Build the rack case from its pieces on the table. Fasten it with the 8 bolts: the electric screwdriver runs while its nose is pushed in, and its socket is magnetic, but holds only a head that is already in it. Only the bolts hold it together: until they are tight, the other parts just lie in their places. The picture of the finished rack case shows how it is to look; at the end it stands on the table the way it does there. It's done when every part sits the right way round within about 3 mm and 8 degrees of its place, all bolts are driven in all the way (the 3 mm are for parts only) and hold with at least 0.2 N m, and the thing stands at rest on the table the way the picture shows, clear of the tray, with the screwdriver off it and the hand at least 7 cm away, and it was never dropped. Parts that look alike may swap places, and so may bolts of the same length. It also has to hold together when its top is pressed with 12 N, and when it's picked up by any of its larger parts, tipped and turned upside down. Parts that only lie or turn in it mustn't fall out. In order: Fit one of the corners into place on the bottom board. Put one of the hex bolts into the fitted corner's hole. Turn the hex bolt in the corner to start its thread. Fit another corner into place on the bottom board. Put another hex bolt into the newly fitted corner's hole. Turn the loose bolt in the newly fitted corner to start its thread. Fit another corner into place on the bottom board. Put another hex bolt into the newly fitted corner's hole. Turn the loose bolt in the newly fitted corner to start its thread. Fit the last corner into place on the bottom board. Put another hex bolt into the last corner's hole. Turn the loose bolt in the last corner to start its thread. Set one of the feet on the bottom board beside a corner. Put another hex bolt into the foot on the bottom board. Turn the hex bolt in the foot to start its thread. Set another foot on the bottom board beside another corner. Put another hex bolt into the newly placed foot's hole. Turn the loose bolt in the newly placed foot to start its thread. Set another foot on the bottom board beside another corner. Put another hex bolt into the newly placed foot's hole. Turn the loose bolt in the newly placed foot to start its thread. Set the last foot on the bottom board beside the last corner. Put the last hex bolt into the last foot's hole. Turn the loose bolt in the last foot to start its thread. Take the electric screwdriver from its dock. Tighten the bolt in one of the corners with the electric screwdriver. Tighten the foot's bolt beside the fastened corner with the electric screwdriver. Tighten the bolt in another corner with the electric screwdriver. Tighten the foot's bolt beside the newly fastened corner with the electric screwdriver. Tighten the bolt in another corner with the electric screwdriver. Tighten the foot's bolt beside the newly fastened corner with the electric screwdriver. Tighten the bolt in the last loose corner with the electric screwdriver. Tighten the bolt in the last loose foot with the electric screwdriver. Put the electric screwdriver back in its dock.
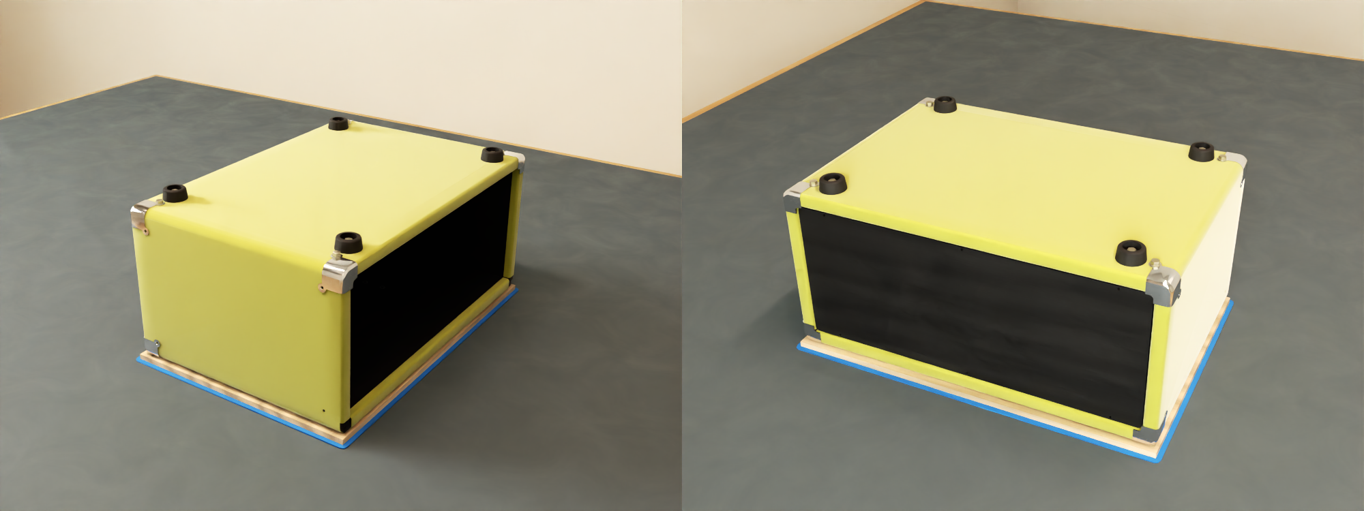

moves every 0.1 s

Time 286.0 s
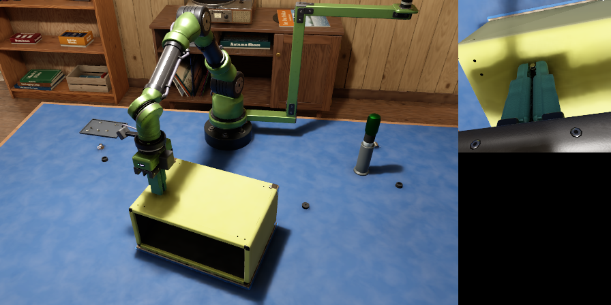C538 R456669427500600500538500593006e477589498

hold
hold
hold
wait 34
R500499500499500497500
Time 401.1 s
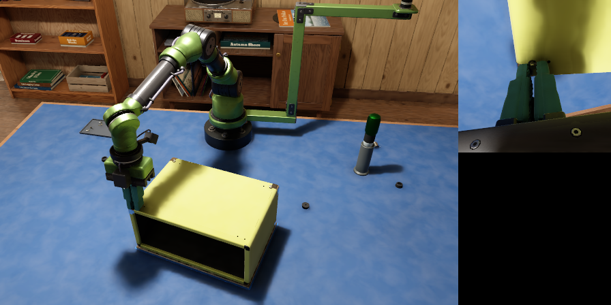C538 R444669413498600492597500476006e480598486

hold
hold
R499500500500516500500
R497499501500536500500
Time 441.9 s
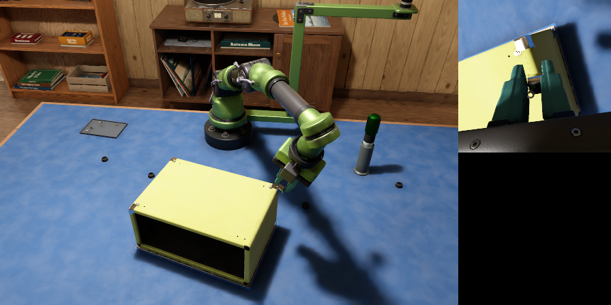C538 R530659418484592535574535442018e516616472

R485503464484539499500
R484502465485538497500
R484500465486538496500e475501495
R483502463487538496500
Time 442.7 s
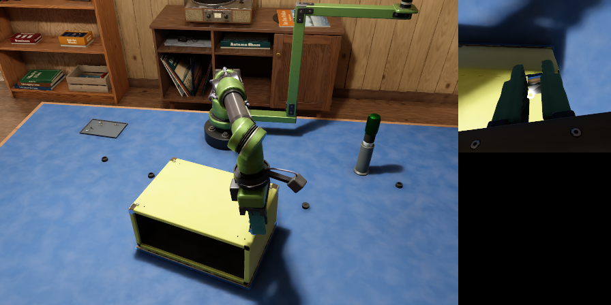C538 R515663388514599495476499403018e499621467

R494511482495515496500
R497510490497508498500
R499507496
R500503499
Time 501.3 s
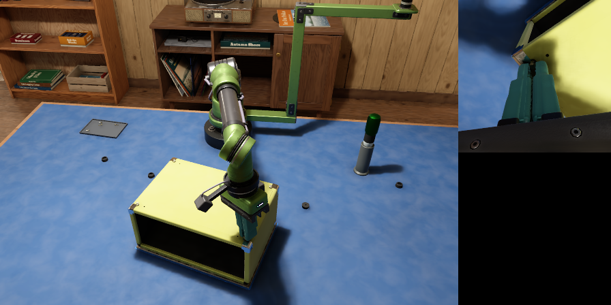C538 R510669391510599496434510574006e496613471

R499502500500481501500
R500502499500504500500
R501502497500533498500
R502502496500548498500
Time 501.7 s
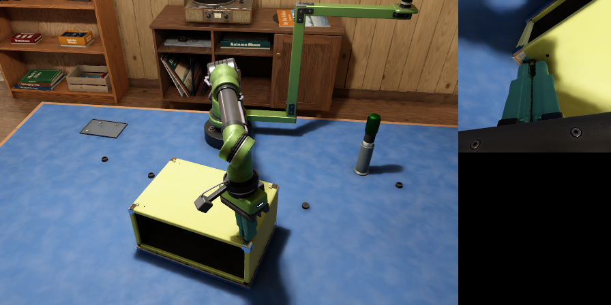C538 R510669391511599495440510580006e496613471

R501502495500551498500
R500502495500551497500
R499502495501551497500
R499502495501552498500
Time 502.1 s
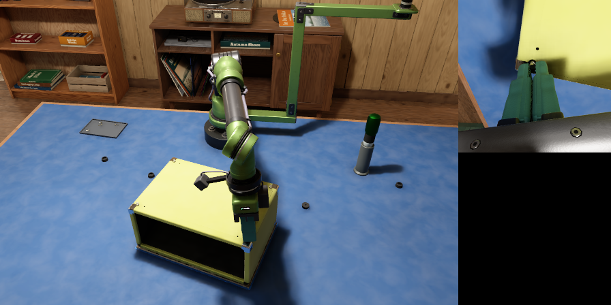C538 R510669389508599488512511599006e499609474

R498502496501552498500
R497502496500551497500
R496502497500551497500
R496502498501551497500
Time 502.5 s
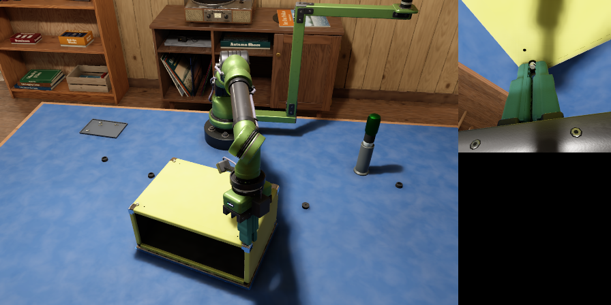C538 R509669387501599484577509563006e503609474

R495502499501551497500
R495502500501552498500
R495502500501552498500
R495502501501551497500
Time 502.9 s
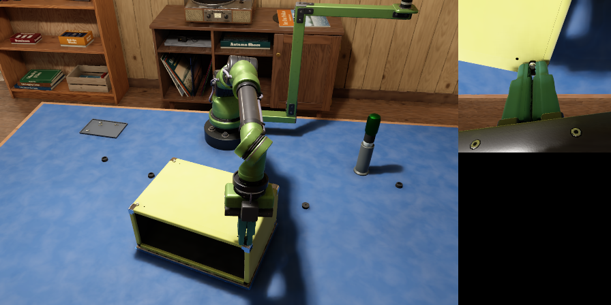C538 R507669387493599487599506492006e507613472

R495502502501551497500
R496502503501552497500
R496502503501552497500
R497502504501551497500
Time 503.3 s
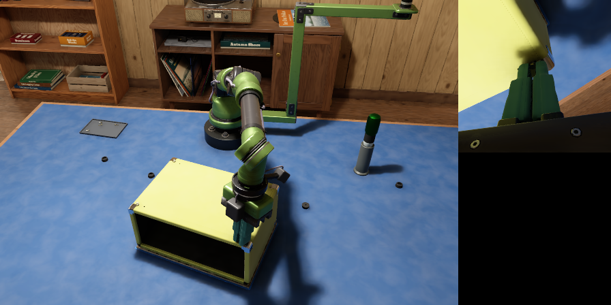C538 R505669387491599494566502425006e508619469

R498502504501551498500
R499502504501551498500
R500501504500551497500
R501501505500551497500
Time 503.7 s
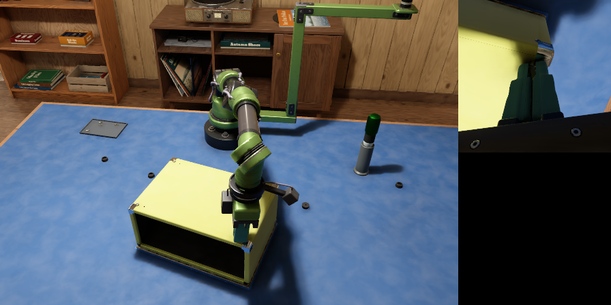C538 R505669389493600501496501400006e506627465

R501501505500551497500
R502501504500551497500
R503501503501551497500
R504501503501550497500
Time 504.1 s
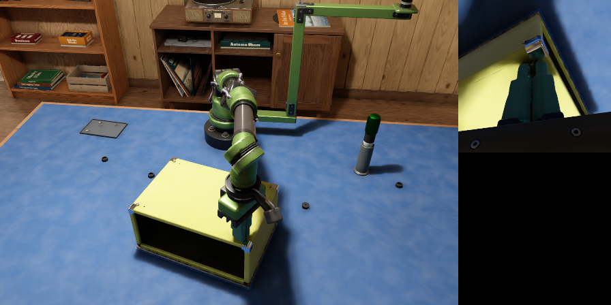C538 R505669391499600504428502431006e505627465

R504501502501550497500
R504501501501551497500
R505501500500551497500
R504501499500551497500
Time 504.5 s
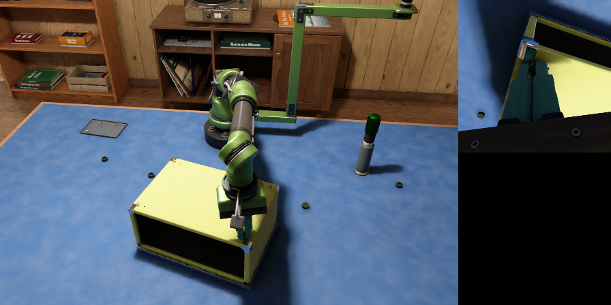C538 R508669392506600503400506499006e507622467

R504501499500547498500e513490507
R502501499500529499500
R500501499500511500500
R499499500500502500500
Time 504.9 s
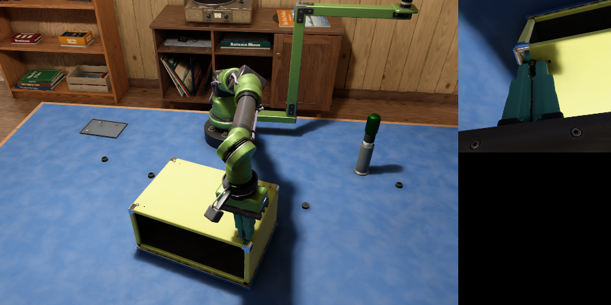C538 R509669392509600500410509544006e510619469

R499497500
hold
R499496500
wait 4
R499497500
R499498500
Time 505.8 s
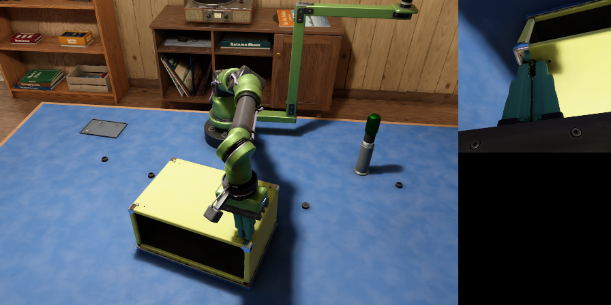C538 R509669392510600500411509544006e510619469

R499499500499499501514
R499499499500499501506
R499499499500500500500
hold
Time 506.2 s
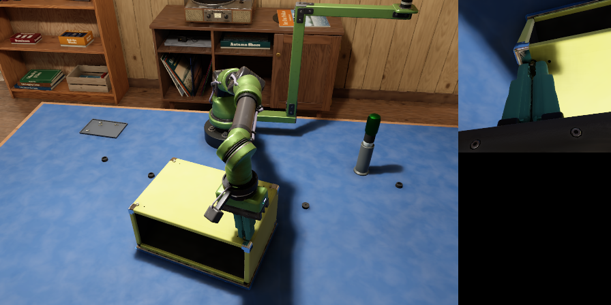C538 R509669392510600500410509544006e510619469

hold
hold
hold
hold
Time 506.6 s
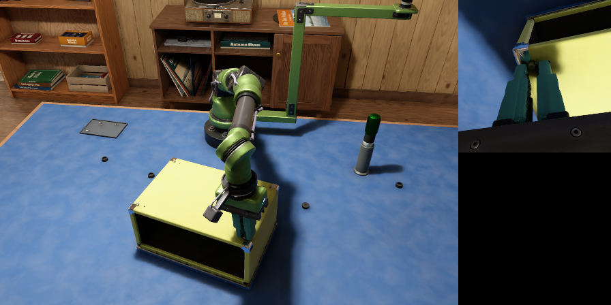C538 R508669392509600500410509544012e510619469

R500500500500495501500
R499500501500476502500
R497500501499458502500
R496500501499451502500
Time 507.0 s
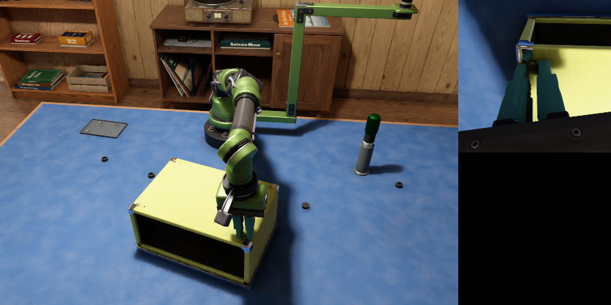C538 R508669392507600502401507512012e508621468

R496500500500450503500
R497500499500450503500
R496500498499450502500
R497500497499449502500
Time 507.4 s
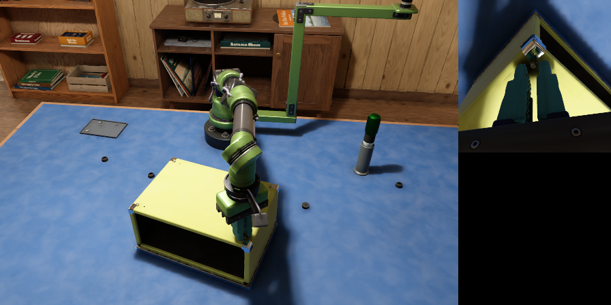C538 R506669392500600504419503441012e505626465

R497500496499449503500
R498500496500450503500
R500500496500450503500
R500500496500449503500
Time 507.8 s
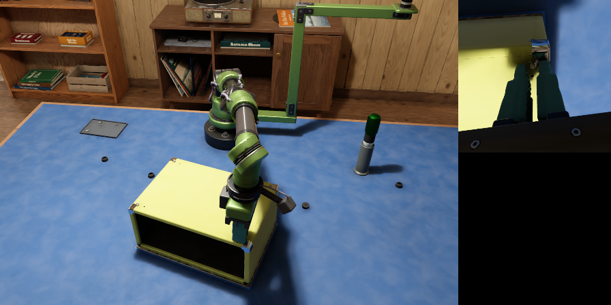C538 R505669390494600502482501402012e505628465

R501500496500449503500
R501500496500450503500
R502499496499450503500
R502499496499450502500
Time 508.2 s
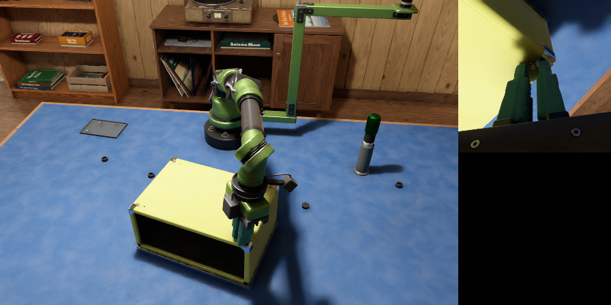C538 R505669388490599495556502417012e509621468

R503500497500450502500
R503500498500450503500
R504499499499450503500
R503499499499450503500
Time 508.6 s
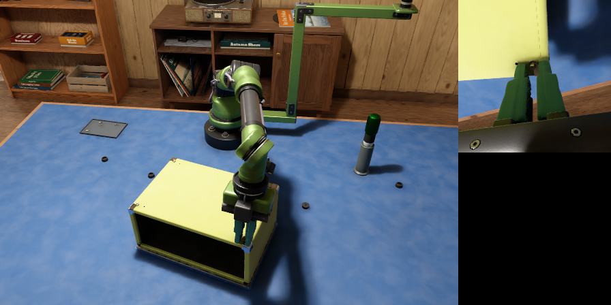C538 R507669387493599488597504478012e508614472

R504500500499450503500
R505500501500449503500
R504500502500454502488
R502500501500473501500
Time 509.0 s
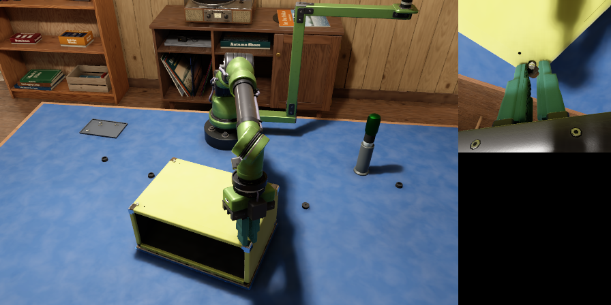C538 R509669387499599485587508549012e505610474

hold
R501500500500499500500
hold
hold
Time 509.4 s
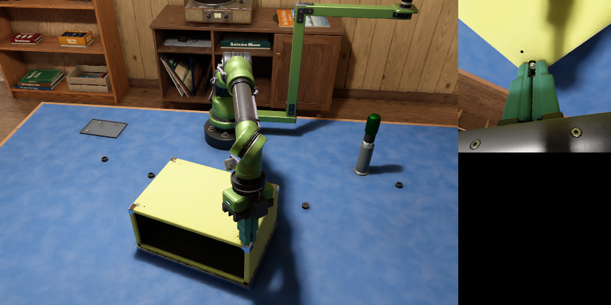C538 R509669387500599485583509556006e504609474

R500500500500505500500
R498500499500523499500
R497500499501541498500
R496500499501549497500
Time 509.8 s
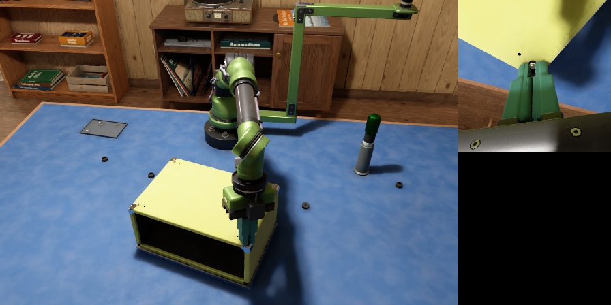C538 R508669387497599486596507526006e506611473

R495500500500551497500
R495500501500551497500
R496500502501550497500
R496499502501550498500
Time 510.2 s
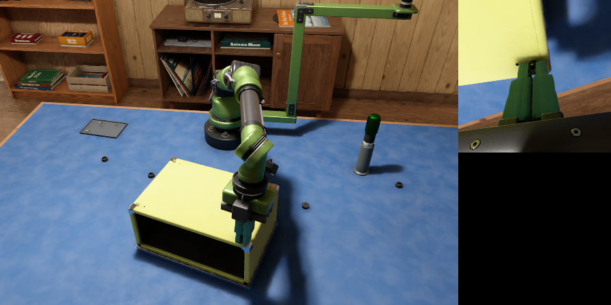C538 R506669387492599491588503452005e508616470

R497499503501550498500
R497499504500550497500
R498500504500551497500
R499500504501551497500
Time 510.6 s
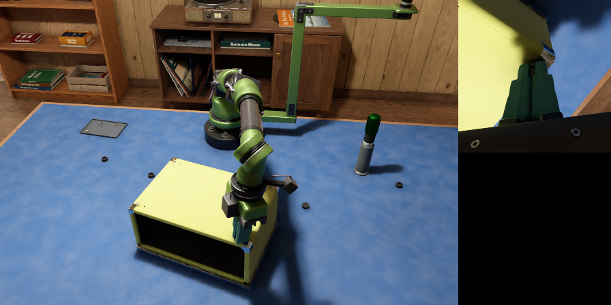C538 R505669388491600498531501405005e508623467

R500500504500550497500
R501500505500550497500
R502501505500550496500
R502501504500550496500
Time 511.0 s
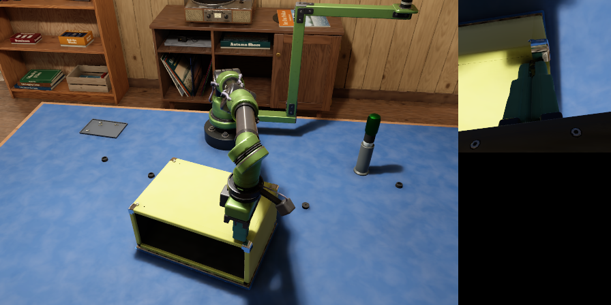C538 R505669390495600503457501410004e505627465

R503501504501550497500
R504500504501551497500
R504500503501551496500
R505500502501550496500
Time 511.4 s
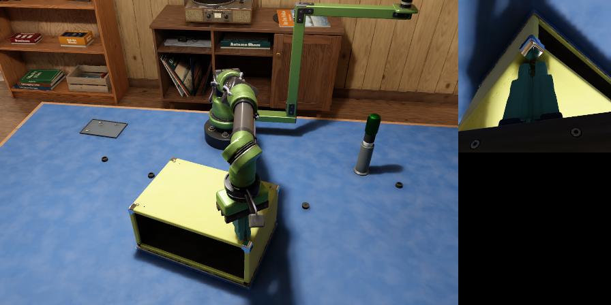C538 R507669392503600504407504465004e506624466

R504500501501550497500
R504500500500551497500
R504500499500546497500
R502500499500527498500
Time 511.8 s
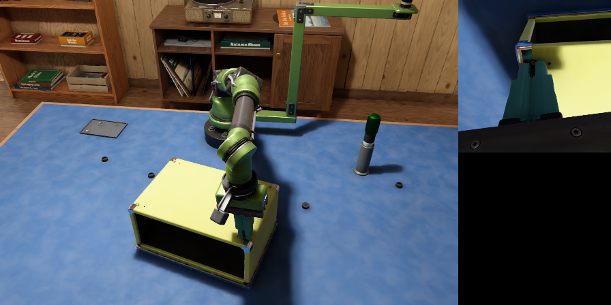C538 R508669392509600500407508536004e509619469

R501500500500509500500
R500498500
R500497500500500500500
hold
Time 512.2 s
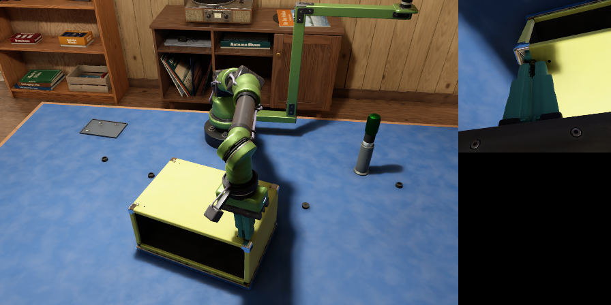C538 R509669392509600500410508544004e509619469

hold
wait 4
R500498500
R500499499500500500515
R501500499500500500508
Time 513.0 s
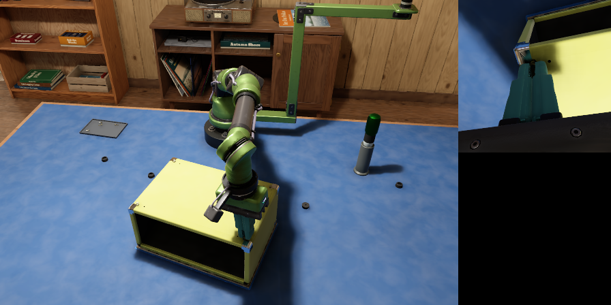C538 R509669392509600500410508544004e509619469

hold
R500500500
hold
hold
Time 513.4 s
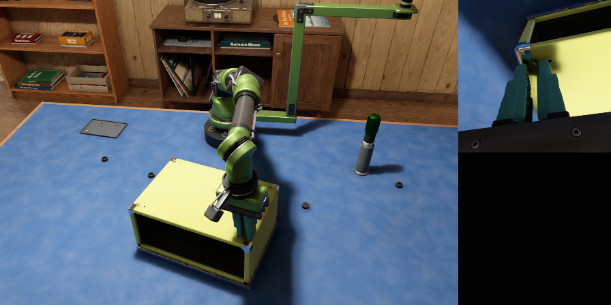C538 R509668392509600500410508543012e509619469

hold
R500498500
R499496500
R499493500
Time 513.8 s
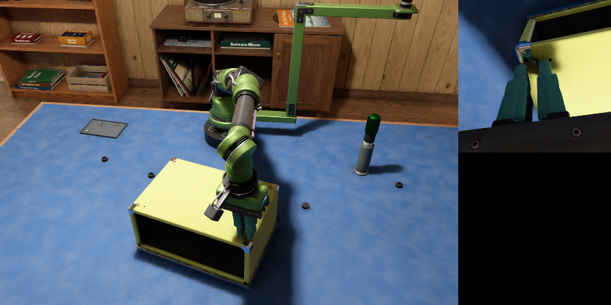C538 R509668392509600500410508543012e509619469

R499491500500500500508
R500489502
R502487503
R502491503
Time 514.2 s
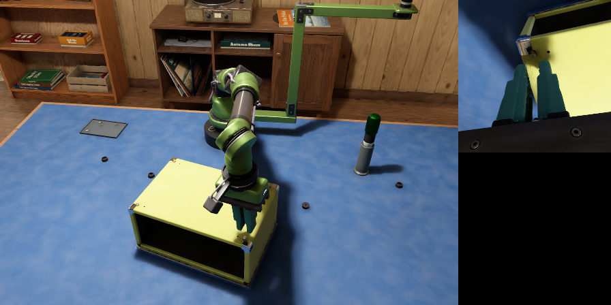C538 R509663392509600500410509543018e508619469

R500497501
hold
hold
hold
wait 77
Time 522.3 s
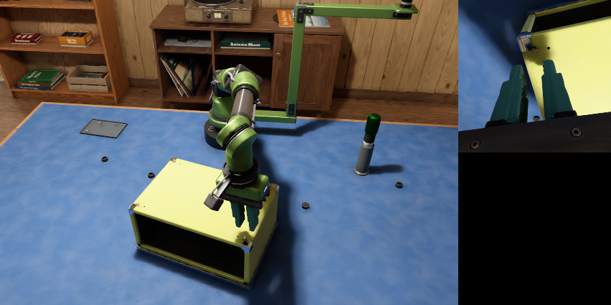C538 R509662392509600500410508543020e508618469

R501498501
R503496503501499500500
R507496508503497500500
R511498515504495499506
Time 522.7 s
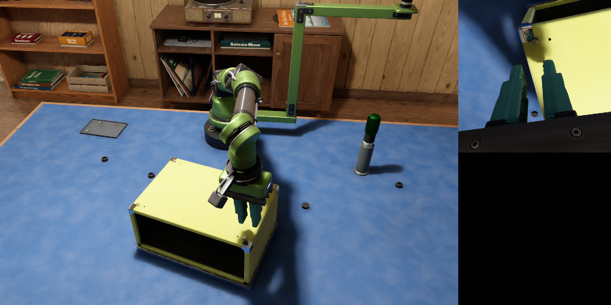C538 R511661395509600503409508541020e509618469

R520500524507493499500
R527502532510490499500e523489512
R532503539512487499500
R534504543513486499500
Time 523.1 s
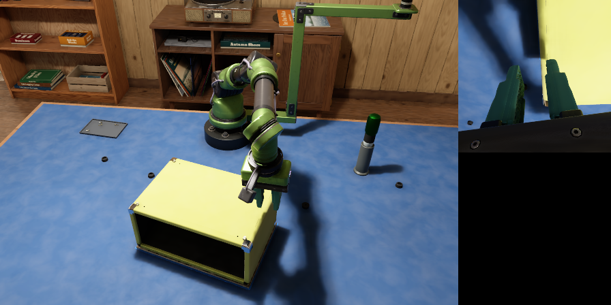C538 R523662409510598519404504527026e518612475

R534506544514486499500
R533508543514486500500
R532513540513487501500
R530521538512488501500
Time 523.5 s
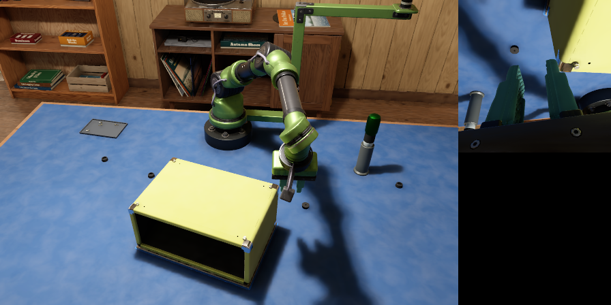C538 R538666427504592539400501508026e527609481

R526531534511489501500
R523538530509491501500
R520542526508492501500
R518541523507492501500
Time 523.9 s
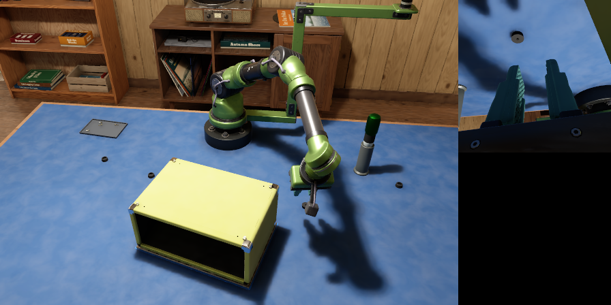C538 R548683440497586551400500493026e536612484

R515538521506494501500
R513532518505495500500
R509525514504497500500
R505517509502498500500
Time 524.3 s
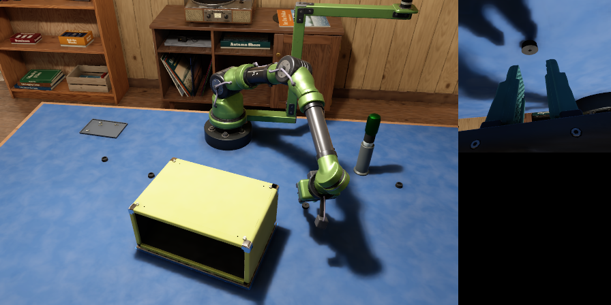C538 R553696447493582557401500487026e541618484

R502510505
R501505503
hold
hold
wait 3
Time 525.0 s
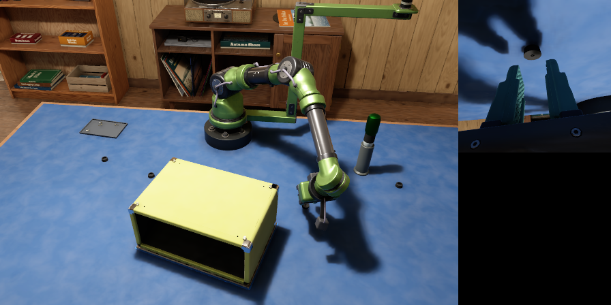C538 R553698448492582556401500486026e542619485

hold
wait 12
R500502500
R500509503
R500515506
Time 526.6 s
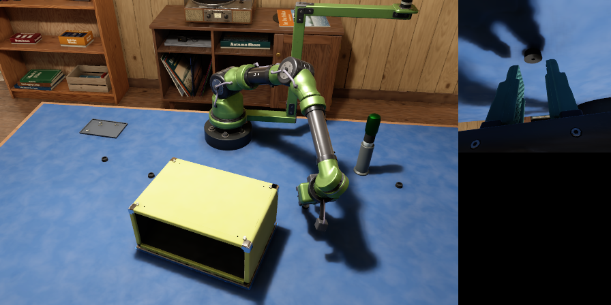C538 R553700449492582556401500486026e543619485

R499514506
R499510504
R500506502
R500503501
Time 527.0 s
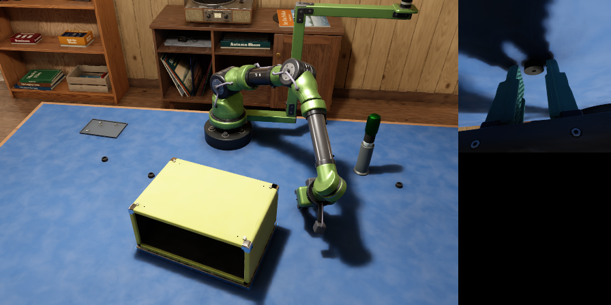C538 R553704450492582557401500486026e544621485

hold
hold
R500500500500500500491
hold
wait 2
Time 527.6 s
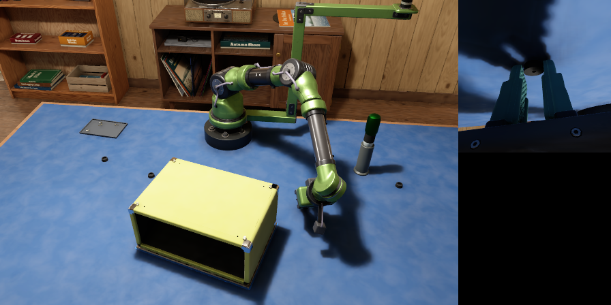C538 R553704450492582556401500486020e544621485

hold
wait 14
R500498500
R500495500
R498489501501498500500
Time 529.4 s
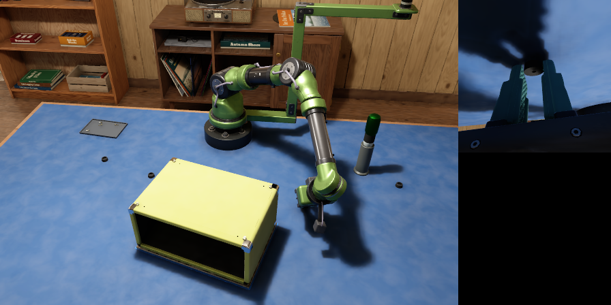C538 R553703450492582557401500486020e544620485

R494480503501495500500
R488471504502490499500
R482462506503484499500
R475458508505478498500
